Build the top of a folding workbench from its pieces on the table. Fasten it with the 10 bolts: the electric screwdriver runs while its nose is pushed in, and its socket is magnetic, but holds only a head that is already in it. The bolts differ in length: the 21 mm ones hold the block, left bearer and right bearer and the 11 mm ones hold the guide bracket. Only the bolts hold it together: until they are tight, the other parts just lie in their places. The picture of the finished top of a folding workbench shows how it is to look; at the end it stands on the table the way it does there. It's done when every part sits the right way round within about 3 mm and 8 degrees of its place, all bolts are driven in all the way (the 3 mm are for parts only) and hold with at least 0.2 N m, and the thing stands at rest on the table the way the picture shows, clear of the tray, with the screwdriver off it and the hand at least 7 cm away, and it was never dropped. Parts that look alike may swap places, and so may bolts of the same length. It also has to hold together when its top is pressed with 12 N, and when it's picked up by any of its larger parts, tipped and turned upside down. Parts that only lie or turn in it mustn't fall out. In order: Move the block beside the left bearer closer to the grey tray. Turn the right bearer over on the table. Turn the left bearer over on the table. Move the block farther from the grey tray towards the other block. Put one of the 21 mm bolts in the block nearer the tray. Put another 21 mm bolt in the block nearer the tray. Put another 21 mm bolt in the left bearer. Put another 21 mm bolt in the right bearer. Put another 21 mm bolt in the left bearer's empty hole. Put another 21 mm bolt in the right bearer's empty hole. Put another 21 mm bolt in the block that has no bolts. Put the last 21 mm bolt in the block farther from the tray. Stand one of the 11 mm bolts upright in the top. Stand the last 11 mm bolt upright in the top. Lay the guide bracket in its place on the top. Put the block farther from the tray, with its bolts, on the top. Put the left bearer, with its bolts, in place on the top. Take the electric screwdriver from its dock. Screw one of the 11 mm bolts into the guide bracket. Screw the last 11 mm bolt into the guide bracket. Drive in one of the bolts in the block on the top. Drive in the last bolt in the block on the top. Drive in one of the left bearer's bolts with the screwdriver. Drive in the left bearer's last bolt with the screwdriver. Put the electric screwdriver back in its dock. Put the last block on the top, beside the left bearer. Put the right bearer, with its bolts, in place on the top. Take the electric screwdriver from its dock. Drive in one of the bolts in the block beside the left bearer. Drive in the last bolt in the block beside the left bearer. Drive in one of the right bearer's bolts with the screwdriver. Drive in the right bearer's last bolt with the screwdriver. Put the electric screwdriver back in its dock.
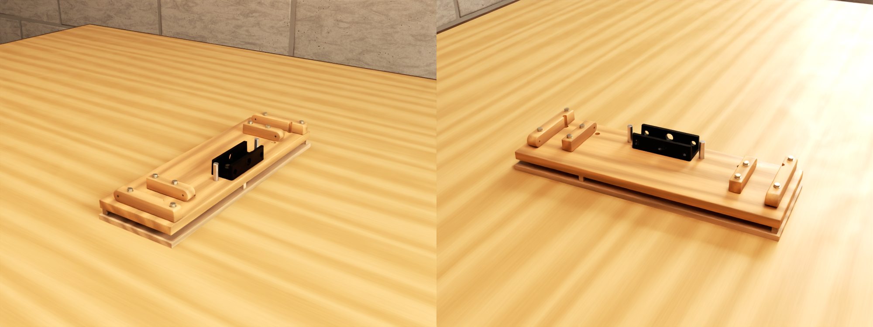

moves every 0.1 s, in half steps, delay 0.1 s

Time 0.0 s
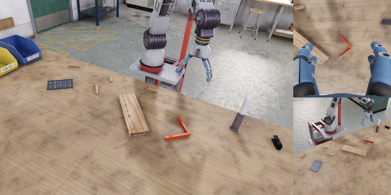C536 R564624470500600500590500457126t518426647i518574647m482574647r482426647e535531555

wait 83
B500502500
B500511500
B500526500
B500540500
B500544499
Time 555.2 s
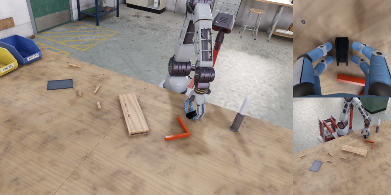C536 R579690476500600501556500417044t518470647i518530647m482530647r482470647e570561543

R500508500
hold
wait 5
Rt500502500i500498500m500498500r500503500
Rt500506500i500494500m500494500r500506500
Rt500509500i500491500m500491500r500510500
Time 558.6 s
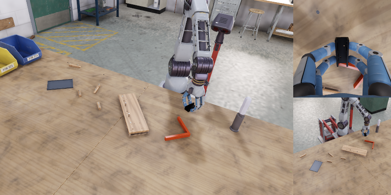C536 R571677475500600500565500424025t518480646i518521646m482521646r482479646e568561553

R438488496501476502500
R438486498500476500500
R439486497500476500500
R439488497498478501500
R441490496500478503500
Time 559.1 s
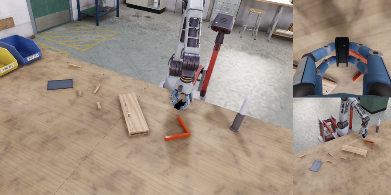C536 R557674475501600500579500438025t518480646i518521646m482521646r482479646e566561554

R442488498501476502500
R442486495500476500500
R438484493500478500500
R440488492500476500500
R440490492501476502500
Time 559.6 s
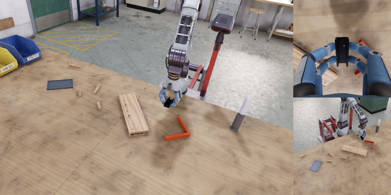C536 R541671474501600500590500456025t518480646i518521646m482521646r482479646e564561552

R441494493500476503500
R441498493498478501500
R441502496500478500500
R439504494500476500500
R439504494500476503500
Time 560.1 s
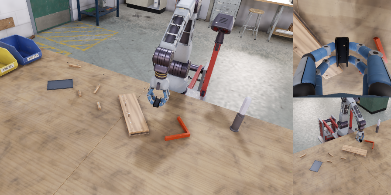C536 R525670472501600500597499476025t518480646i518521646m482521646r482479646e560562548

R437506494500476503500
R437506494500476500500
R438508496500476500500
R439506494500476500500
R438506493500476503500
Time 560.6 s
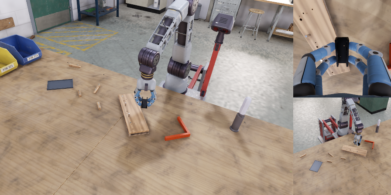C536 R508672471501600500600499499025t518480646i518521646m482521646r482479646e553563541

R438506493500476503500
R439506494500476500500
R441512496500478500500
R446516497500480500500
R458520498498484501500
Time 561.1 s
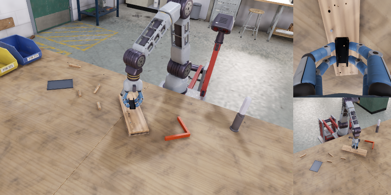C536 R492674470501600500598499520025t518480646i518521646m482521646r482479646e545566535

R473524498500490503500
R487522500501494502500
R494520499
R498510501
R501504502
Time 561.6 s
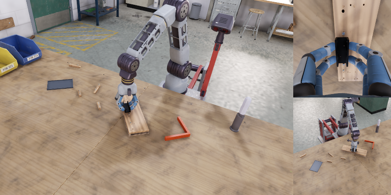C536 R487680469500600501596500527025t518480646i518521646m482521646r482479646e540569531

hold
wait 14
R502502499
R502506499
R500512497
R499516498500498500500
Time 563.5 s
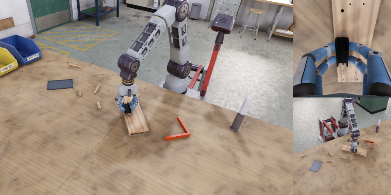C536 R487681469500600501596500527025t518480646i518521646m482521646r482479646e540569531

R500514500
R501510502
hold
R500502500
hold
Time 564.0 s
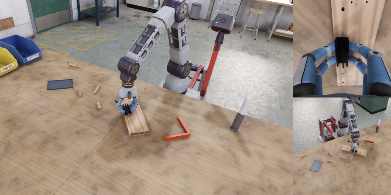C536 R487684469500600501596500528025t518480646i518521646m482521646r482479646e539570530

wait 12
R503502500
R503506500
R500508500e501510502
hold
Rt500507498i500489497m500490497
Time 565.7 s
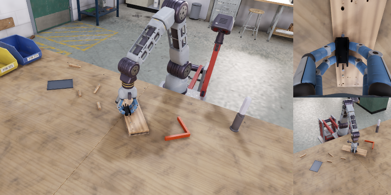C536 R488685469500600500596500528020t518482645i518518645m482518645r482482645e539570530

Rt500505499
hold
Rr500507499
Rt500505498m500493498
hold
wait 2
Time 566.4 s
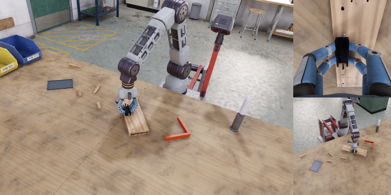C536 R488685469500600501596500528019t518483645i518518645m482517645r482483646e539571530

hold
hold
hold
hold
hold
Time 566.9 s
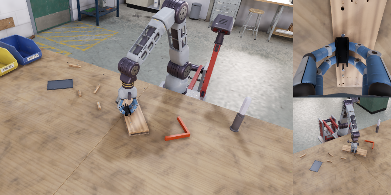C536 R488685469500600500596500528019t518483645i518518645m482518645r482483646e539571530

R500502500t500503499i500496499m500496499r500503499
Rt500501500i500499500m500499500r500501500
Rt500499500i500501500m500501500r500499500
Rt500499500r500499500
Rt500499500i500501500m500501500r500498500
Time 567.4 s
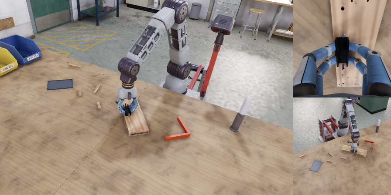C536 R488685469500600500596500528021t518482646i518519646m482519645r482482646e539571530

Rt500498500i500501500m500501500
Rt500495500i500505500m500505500r500494500
Rt500496500i500504500m500504500
Rr500493501
Ri500502500r500497501
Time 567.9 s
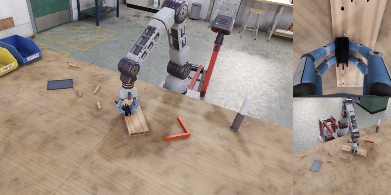C536 R488685469500600500596500528029t518478646i518522645m482522645r482478646e539571530

Ri500502500r500500501
Rr500502500
hold
hold
Rm500502500
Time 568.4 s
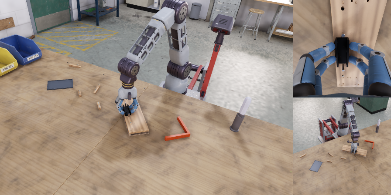C536 R488685469500600501596500528031t518477646i518524645m482523645r482476646e539571530

hold
hold
R500492500
R500476500e500476500
R500462500t500499500i500500501m500500501r500498500e499458498
R500462500t500498501i500501501m500501501e498454497
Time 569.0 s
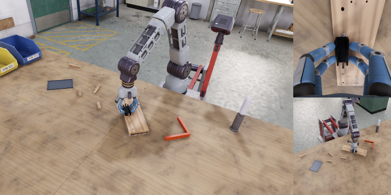C536 R488683469500600501596500528031t518477646i518524645m482524645r482477646e539570530

R500476500t500497501i500501501
Rm500501501
R500498500i500501500r500499500
hold
hold
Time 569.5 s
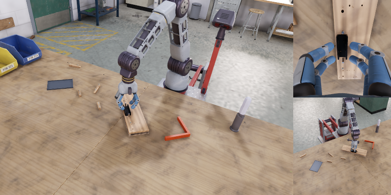C536 R488677469500600501596500528035t518474647i518525646m482526647r482475646e539564530

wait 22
Rm500499500
R500496500t500504500i500497500m500496500r500503500
R500490500500502500500t500505500i500496500m500495500r500504500
R497484500500508500500t500505500i500496500m500495500r500504500
R494480502500518500500t500501500i500499500m500499500r500501500
R485482504500532500500t500504499i500494499m500493498r500506499
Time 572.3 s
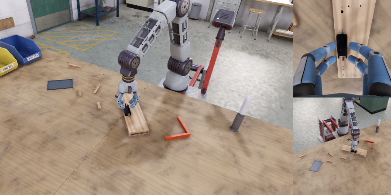C536 R487675469500600501597500525028t518479647i518523646m482521647r482478646e539563531

R479486506500546500500t500508497i500489497m500488496r500511497
R475494507500556500500t500508497i500489496m500488496r500512496
R473500508500562500500t500498501i500502501m500504501r500498501
R471504508500564500500
R471502508500566500500t500494502m500509503
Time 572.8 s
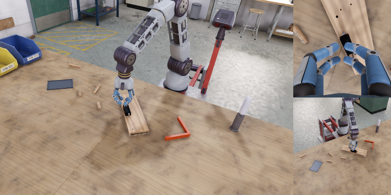C536 R482673471500600500599500483012t518486644i518513644m482511644r482487644e538564531

R471502508500566500500
R472502510500566500500
R472502510500564500500
R473502511501564502500
R472502510501564502500
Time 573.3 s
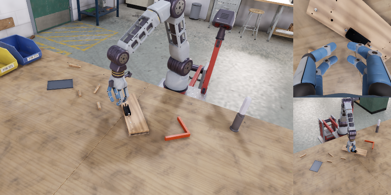C536 R475673473501600500572500430024t518480646i518520646m482520646r482480646e534565531

R472502510500566500500
R471504508500566500500
R471506508500566500500
R472510507500564500500
R473512508500564500500
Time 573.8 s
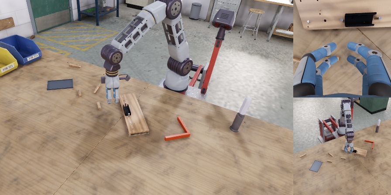C536 R467674476500600500520500402024t518480646i518520646m482520646r482480646e530567531

R473512511500564500500
R473512511501566502500
R472514510501566502500
R472514510498564501500
R470512511498564501500
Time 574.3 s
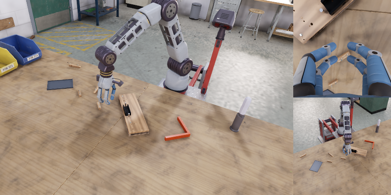C536 R460678479500600501461501408024t518480646i518520646m482520646r482480646e525569530

R472512510500566500500
R472514510500564500500
R469514509500562500500
R472514507500556500500
R478516505500544500500
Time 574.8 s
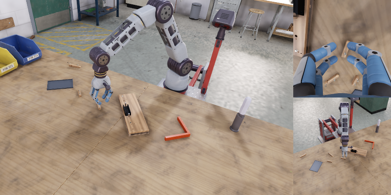C536 R451681481501600500414501449024t518480646i518520646m482520646r482480646e518573529

R487512503501528502500
R494512502501514502500
R498508501500506500500
R498504501
hold
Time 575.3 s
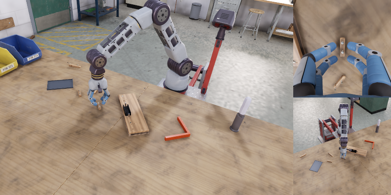C536 R449684482500600501406500466024t518480646i518520646m482520646r482480646e516574528

hold
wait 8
R500502500
R500506500
R500514500500502500500
R500522500
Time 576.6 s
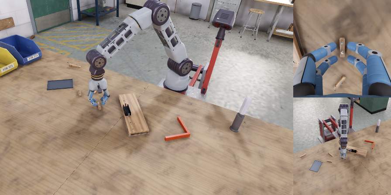C536 R449685482500600500406501467024t518480646i518520646m482520646r482480646e516574528

R498526501500502500500
R498520501
R500514500
hold
R500502500
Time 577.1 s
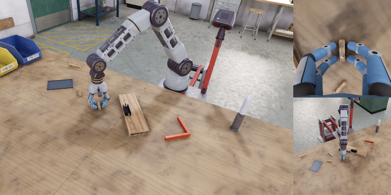C536 R449690482501600500405501468024t518480646i518520646m482520646r482480646e514576527

hold
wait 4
R500504500
R500508500
hold
hold
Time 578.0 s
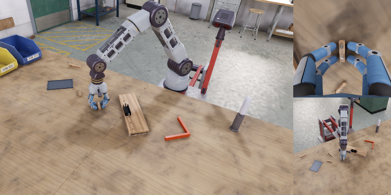C536 R449691482500600500405501468024t518480646i518520646m482520646r482480646e514576527

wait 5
Rt500503500i500497500m500496500r500504500
Rt500504500i500496500
Rt500504500m500495500r500505500
Rt500504500i500496500m500495500r500505500
Rt500504500i500496500m500496500r500505500
Rt500504500i500496500m500495500r500505500
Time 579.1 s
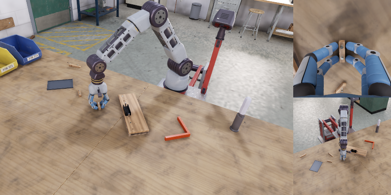C536 R449691482500600500405500468016t518484646i518516646m482515646r482485646e514576527

Rt500504500i500496500m500495500
Rt500501500i500499500m500498500r500502500
Rt500503498i500494497m500494497r500507497
Rt500505497i500491496m500491496r500510495
hold
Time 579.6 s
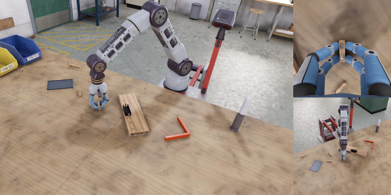C536 R449691482500600501405500468011t518487647i518513647m482514647r482487647e514576527

Rr500509496
Rr500508497
hold
hold
hold
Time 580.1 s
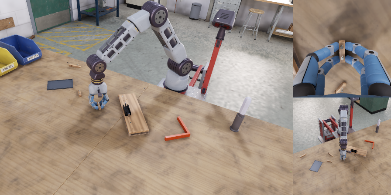C536 R449691482500600500405501468009t518488646i518513646m482513646r482488646e514576527

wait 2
R500500500
R500494500
R498486501
R500472500
R503462500
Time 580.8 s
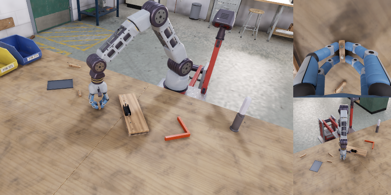C536 R448689482500600500405501468009t518488646i518513646m482513646r482488646e515575528

R507454502500494500500
R512456506500486500500
R523464510500474500500
R531472511500466500500
R540480512502458499500
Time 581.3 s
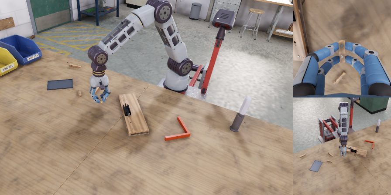C536 R451679484500600500409500458009t518488646i518513646m482513646r482488646e520571531

R543484512502452499500
R544488514500450500500
R544488514500450500500
R544490514500450500500
R544492514500448500500
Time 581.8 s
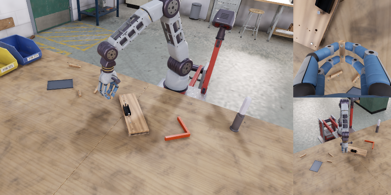C536 R462675487500600501434500425009t518488646i518513646m482513646r482488646e529566535

R545494515499450498500
R545498515500450497500
R542500515502450499500
R541502516500450500500
R542500518500450500500
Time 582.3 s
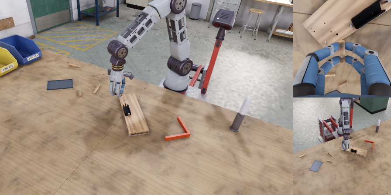C536 R474674490500600501476501403009t518488646i518513646m482513646r482488646e537561540

R542500518500450500500
R540506515500454500500
R533512512500460500500
R523520507502472499500
R514522504502482499500
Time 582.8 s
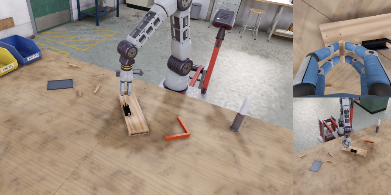C536 R485675494500600500518500402009t518488646i518513646m482513646r482488646e544559544

R508522504499490498500
R504516502
R500508500
hold
hold
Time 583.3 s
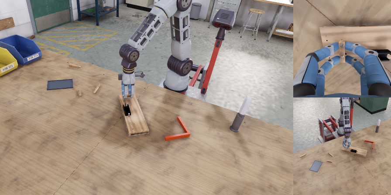C536 R487680495500600500527500404009t518488646i518513646m482513646r482488646e544559543

hold
hold
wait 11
R500502500
R500506500500502500500
R500510500m500491496
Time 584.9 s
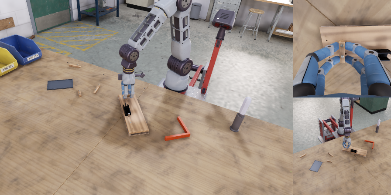C536 R487680495500600500527500404009t518488646i518513646m482513646r482488646e543559543

R501514502500502500500
R501512502500502500500
R501508502
R500504500
hold
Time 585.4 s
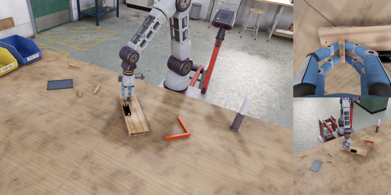C536 R487683495500600500525500403009t518488646i518512646m482513646r482488646e542559542

hold
R500500500
hold
hold
hold
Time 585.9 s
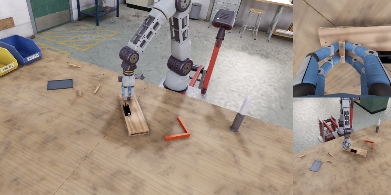C536 R487683495500600500525500403009t518488646i518512646m482513646r482488646e542560542

hold
hold
hold
hold
hold
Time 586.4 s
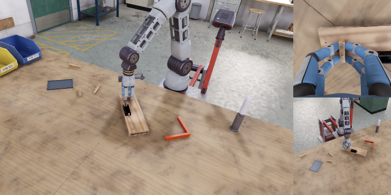C536 R487683495500600500525500403009t518488646i518512646m482513646r482488646e542560542

hold
hold
hold
R500502500
R500508500e503510500
